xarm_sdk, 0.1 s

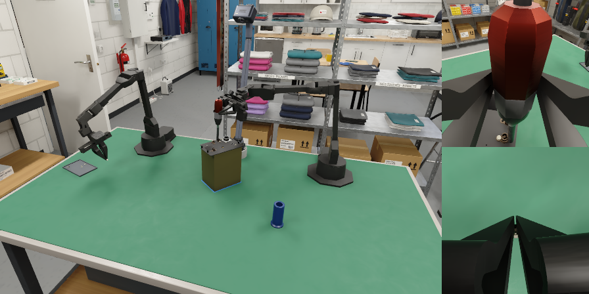R 360 -551 839, -8 36 -93, -89 40 23, 2. L 231 -35 1082, 80 -53 -29, -55 -84 2, 33. Camera 1341 318 1507, -85 -26 -45, -29 96 0
right.set_servo_cartesian([360.0, -551.1, 839.4, 165.9, 16.3, -118.4])
right.set_gripper_position(22)
left.set_servo_cartesian([231.0, -34.9, 1081.6, 176.4, -73.2, -29.6])
left.set_gripper_position(421)

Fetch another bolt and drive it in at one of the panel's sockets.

right.set_servo_cartesian([360.4, -508.8, 847.7, 164.4, 20.5, -115.0])
right.set_gripper_position(0)
left.set_servo_cartesian([231.0, -34.8, 1081.6, 176.2, -73.2, -29.5])
left.set_gripper_position(290)
